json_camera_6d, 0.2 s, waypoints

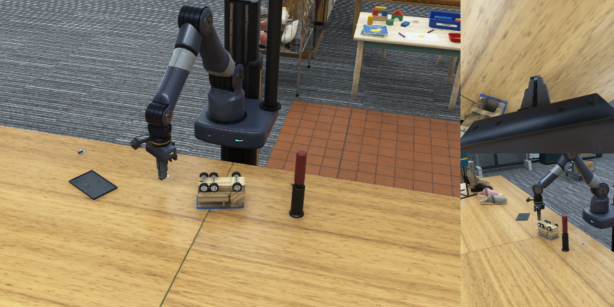R -225 68 1910, -1 85 53, -67 -40 63, 5. Base. Camera 1120, 1 -85 -53
{"arm": {"position": [-0.225, 0.068, 1.910], "rotation": [-0.744, 0.348, -0.570, -0.668, -0.402, 0.627], "gripper": 0.005}, "base": [0.000, 0.000, 0.000]}

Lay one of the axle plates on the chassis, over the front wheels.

{"arm": {"position": [-0.211, 0.058, 1.899], "rotation": [-0.925, 0.196, -0.327, -0.381, -0.495, 0.781], "gripper": 0.000}, "base": [0.000, -0.001, 0.000]}
